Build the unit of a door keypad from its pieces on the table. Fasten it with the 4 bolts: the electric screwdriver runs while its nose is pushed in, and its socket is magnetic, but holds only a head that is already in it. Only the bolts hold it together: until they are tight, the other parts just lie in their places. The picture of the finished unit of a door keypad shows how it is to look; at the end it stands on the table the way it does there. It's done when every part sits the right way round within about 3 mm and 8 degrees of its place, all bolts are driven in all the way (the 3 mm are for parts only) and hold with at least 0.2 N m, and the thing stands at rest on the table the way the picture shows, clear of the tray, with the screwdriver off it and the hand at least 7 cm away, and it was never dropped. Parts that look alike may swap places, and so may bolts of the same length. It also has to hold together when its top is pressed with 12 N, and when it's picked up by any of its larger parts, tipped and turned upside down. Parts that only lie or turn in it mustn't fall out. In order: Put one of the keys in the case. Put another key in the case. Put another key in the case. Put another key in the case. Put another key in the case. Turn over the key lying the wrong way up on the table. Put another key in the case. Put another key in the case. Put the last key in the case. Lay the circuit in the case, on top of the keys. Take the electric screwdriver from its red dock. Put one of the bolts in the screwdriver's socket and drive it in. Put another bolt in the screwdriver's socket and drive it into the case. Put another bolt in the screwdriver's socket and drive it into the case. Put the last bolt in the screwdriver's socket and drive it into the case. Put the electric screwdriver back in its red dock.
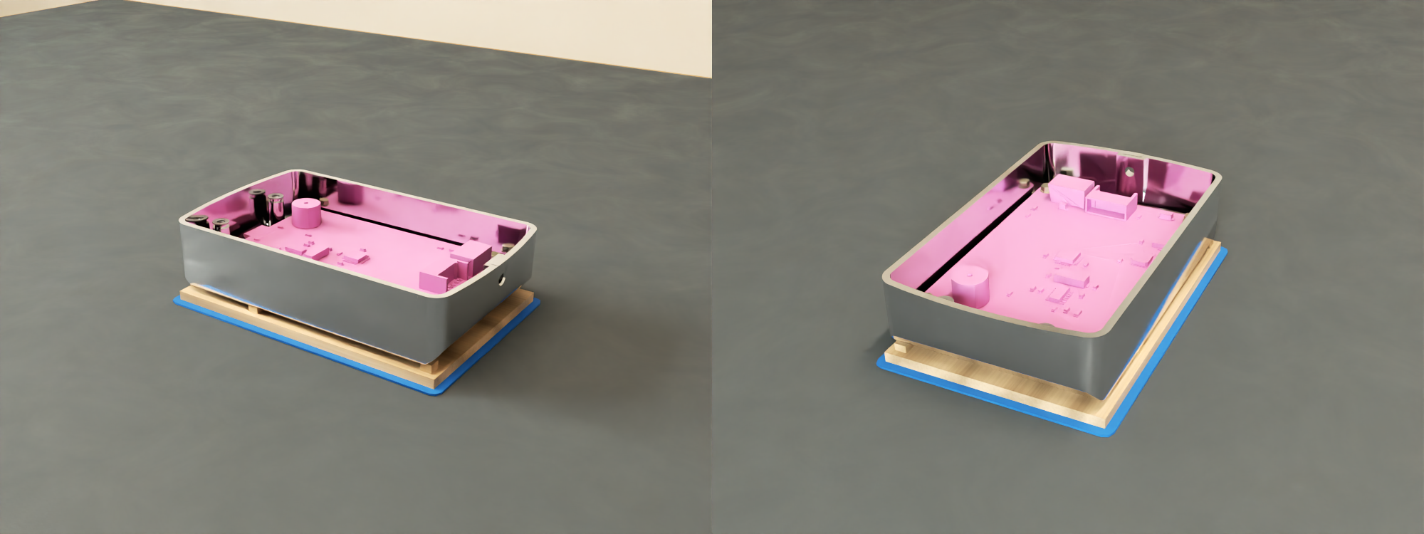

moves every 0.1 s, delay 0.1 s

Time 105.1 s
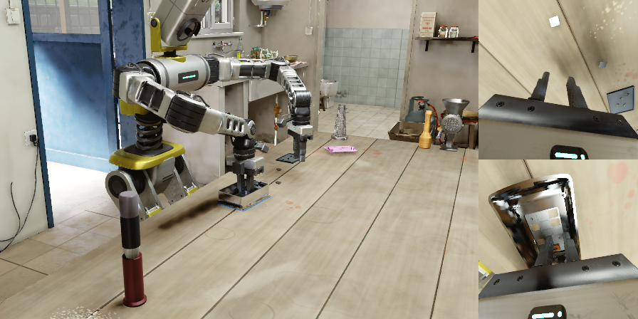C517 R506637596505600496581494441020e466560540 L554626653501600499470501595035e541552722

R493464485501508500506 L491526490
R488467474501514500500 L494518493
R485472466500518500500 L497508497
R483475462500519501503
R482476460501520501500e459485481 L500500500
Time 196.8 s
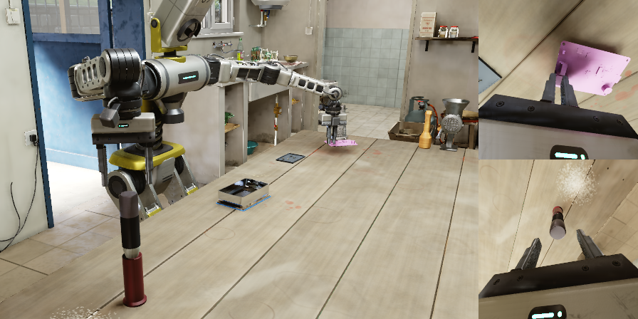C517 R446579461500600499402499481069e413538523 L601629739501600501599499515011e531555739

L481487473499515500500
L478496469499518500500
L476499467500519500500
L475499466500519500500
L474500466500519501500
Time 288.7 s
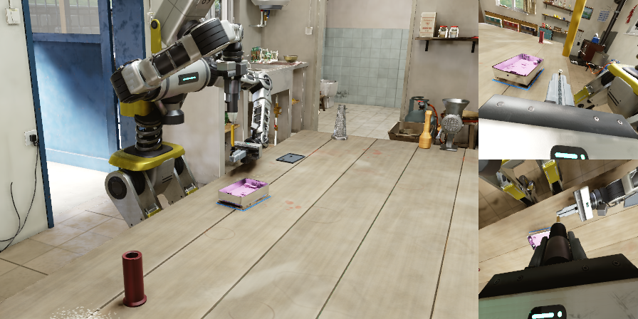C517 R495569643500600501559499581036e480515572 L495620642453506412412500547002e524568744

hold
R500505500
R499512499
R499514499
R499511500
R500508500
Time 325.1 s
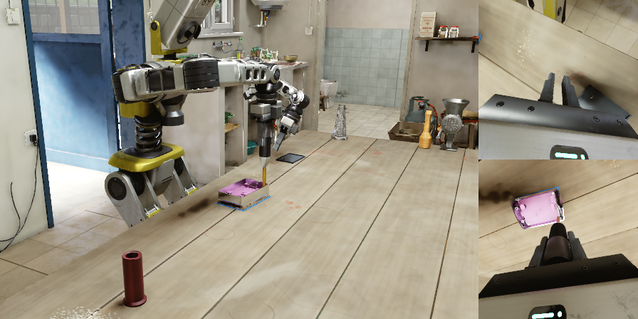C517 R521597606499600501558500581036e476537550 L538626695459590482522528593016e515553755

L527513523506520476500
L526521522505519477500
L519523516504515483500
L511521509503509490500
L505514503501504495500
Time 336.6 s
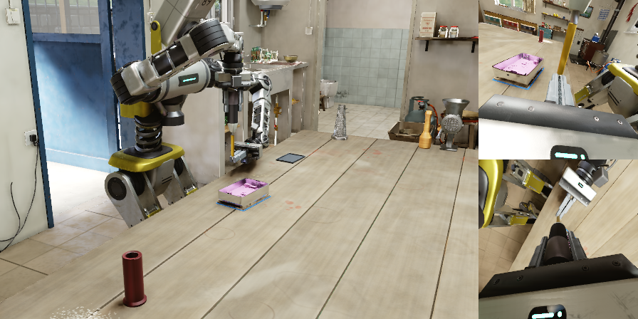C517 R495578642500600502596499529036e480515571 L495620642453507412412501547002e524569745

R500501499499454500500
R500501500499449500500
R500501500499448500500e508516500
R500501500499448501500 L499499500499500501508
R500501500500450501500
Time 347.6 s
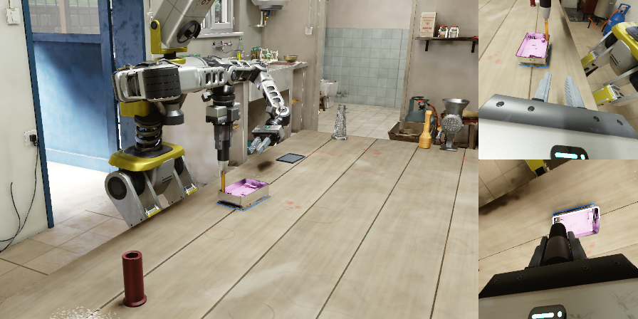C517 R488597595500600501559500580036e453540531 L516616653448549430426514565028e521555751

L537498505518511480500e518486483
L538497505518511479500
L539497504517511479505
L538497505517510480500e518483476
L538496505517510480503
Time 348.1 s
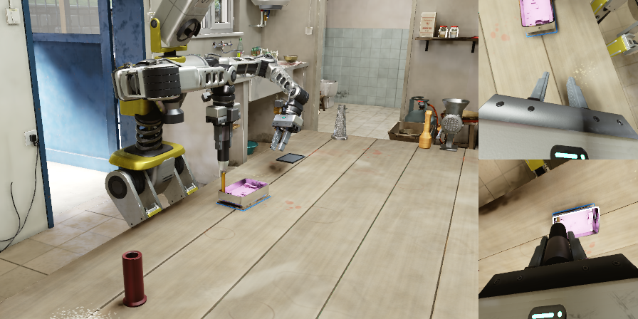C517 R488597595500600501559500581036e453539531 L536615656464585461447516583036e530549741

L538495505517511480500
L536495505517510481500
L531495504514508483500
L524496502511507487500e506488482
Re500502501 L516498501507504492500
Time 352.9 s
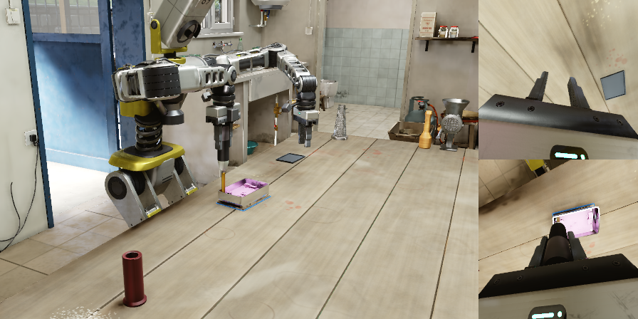C517 R488597595500600501559500580036e453539531 L560611658501600500471501596040e538537725

R499460497
R497456492500502500500
R494465481500510500500
R491477470500518500500e466493490
R489487464500522500500
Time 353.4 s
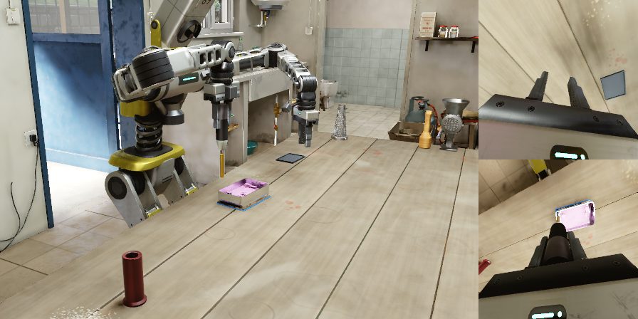C517 R487579590500600501564499576036e447532530 L560611659501600500471501596040e538537725

R488493462500523500500
R488496460500523500500
R487498460499522500500
R488498460499522500500
R488498460500523500500e466508497
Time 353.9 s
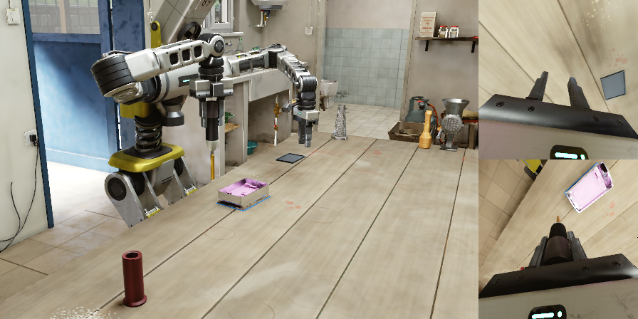C517 R480575569501600502590499543036e425535524 L560611658501600500471501596040e538538725

R488498460500523501500 Le500500500
R488497460500522501500e472508501
R489497460500522500500
R488497460499522499500
R487499460499522500500
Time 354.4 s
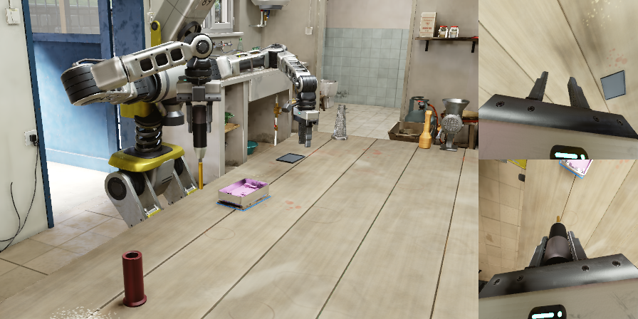C517 R473574547501600502600499501036e408540524 L560611658501600500471501596040e538538725

R489498461500523500500
R489497461500523500500
R489497461500522500500
R489498461500522500500
R488498461499522500500
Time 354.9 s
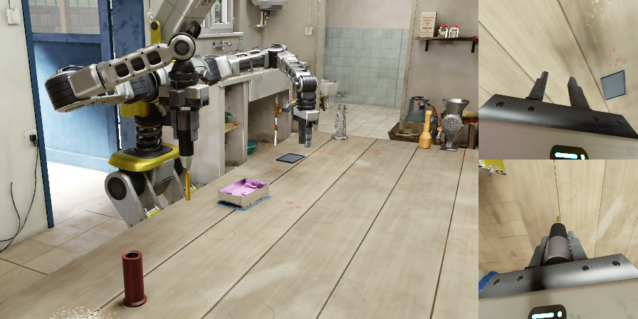C517 R466573525501600502591499459036e398545525 L560611658501600500471501596040e538538725

R488497460499522500500
R488497460500522500500
R488497461500523500500
R489497462499523500500
R489497461499522500500
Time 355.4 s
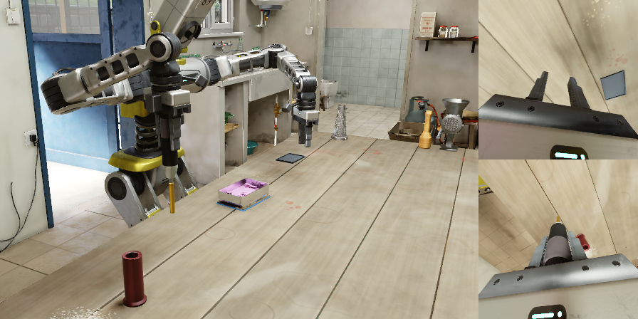C517 R459573503502600501566500425036e396546526 L560611658501600500471501596040e538538725

R489497460500522500500
R490497460500522500500e510493498
R490497461499521500500
R490497463499521500500
R490498464499520500500
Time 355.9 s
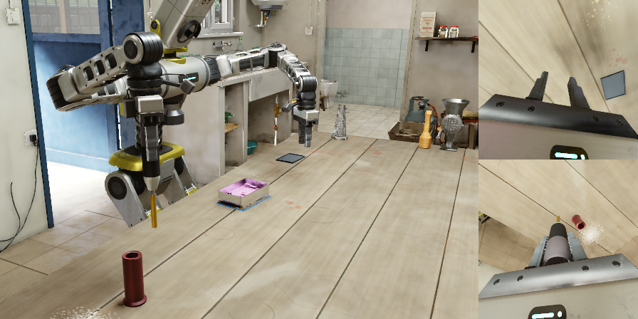C517 R452572482502600501529500404036e401543525 L560611658501600500471501596040e538537725

R492497466499519500500
R493497468499517500500
R494497472499515500500
R495497479499511500500
R498497490499506501500
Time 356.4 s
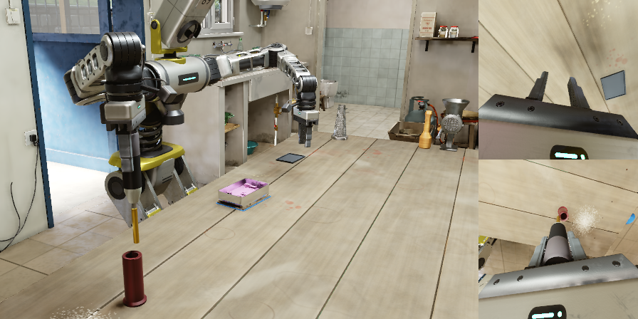C517 R447572464502600500494501400036e412539523 L560611658501600500471501596040e538537725

hold
R502498500
hold
hold
hold
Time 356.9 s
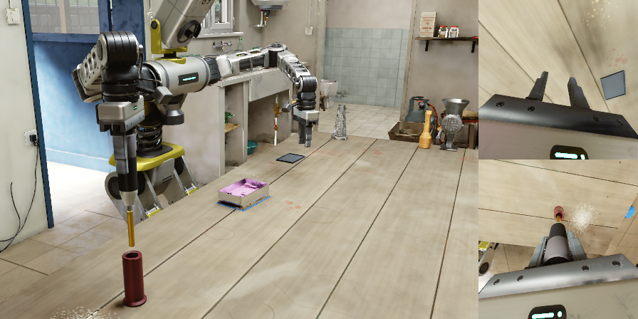C517 R446571461501600500489500401036e416538523 L560611658501600500471501596040e538537725

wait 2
R500507500
R500520499
R499531498
R499535499
R499534500
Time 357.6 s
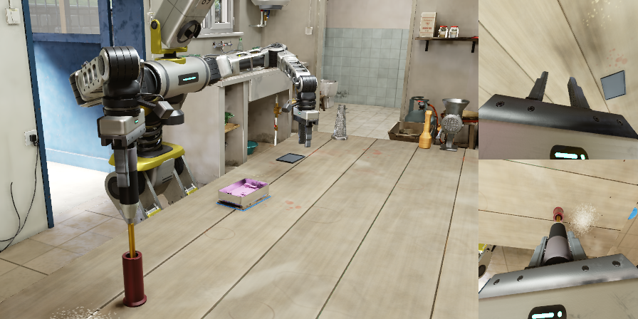C517 R446580461501600499489500401036e414542523 L560611658501600500471501596040e538537725

R500529500
R500522500
R500515501
R499511501
R499510501
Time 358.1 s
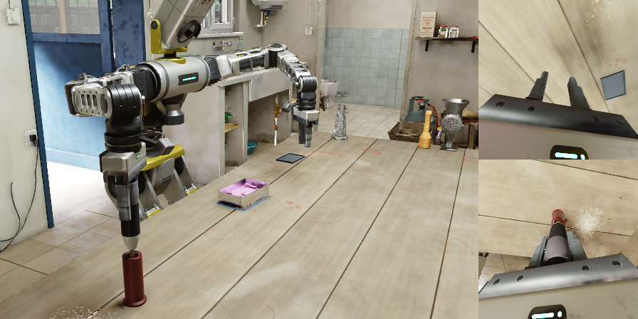C517 R446595460501600499489500401036e410547523 L560611658501600500471501596040e538537725

R500510500
R500510500
R500507500
hold
hold
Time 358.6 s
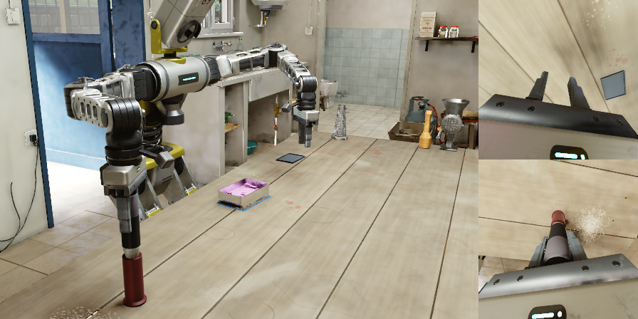C517 R446601460501600500489500401036e409549523 L560611658501600500471501596040e538537725

hold
hold
R500501500500500500526
hold
hold
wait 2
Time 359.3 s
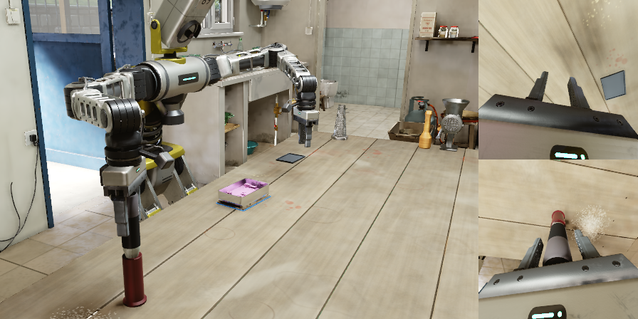C517 R446601460501600500489500401062e409549523 L560611658501600500471501596040e538537725

hold
R500494500
R500480500
R500465501
R500455502
R498457509
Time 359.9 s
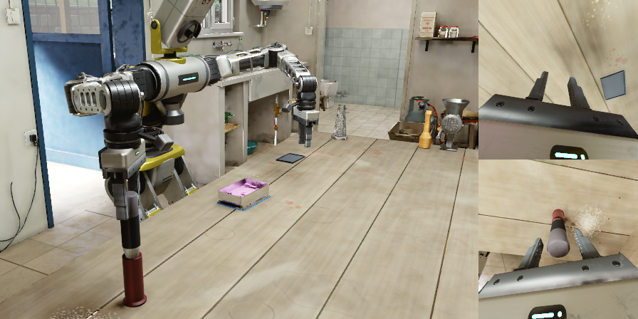C517 R446590461501600499489500401062e410547523 L560611658501600500471501596040e538537725

R495473523
R492488535
R492496535
R494499530
R496501518
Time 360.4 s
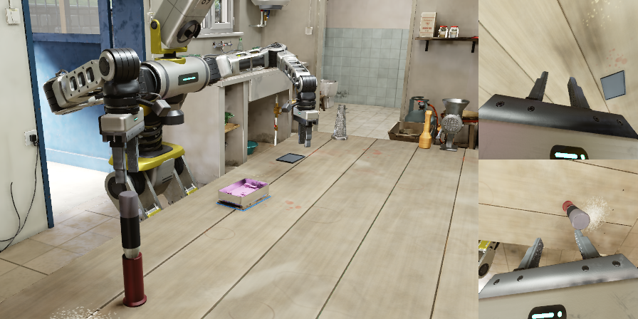C517 R443579475501600499489499401062e398546525 L560611658501600500471501596040e538537725

hold
hold
hold
hold
hold
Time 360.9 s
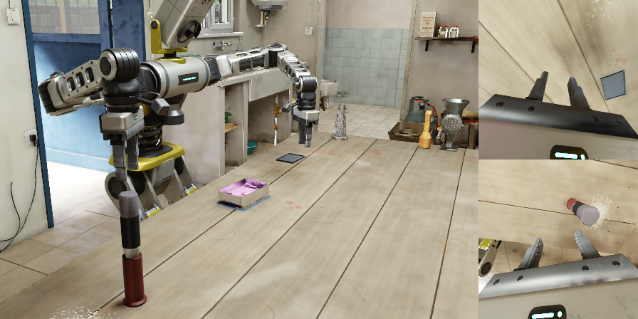C517 R442579478501600499489500401062e394547527 L560611658501600500471501596040e538537725

hold
hold
hold
hold
hold
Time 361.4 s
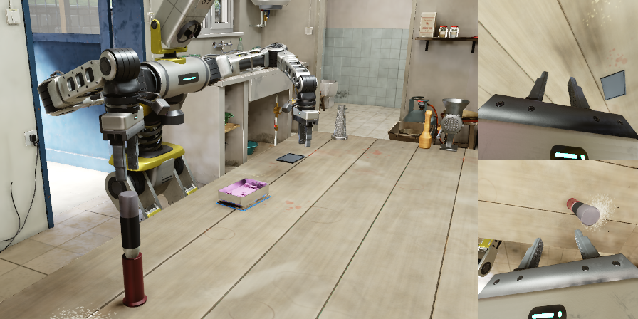C517 R442579478501600500489500401062e394547527 L560611658501600500471501596040e538537725

done
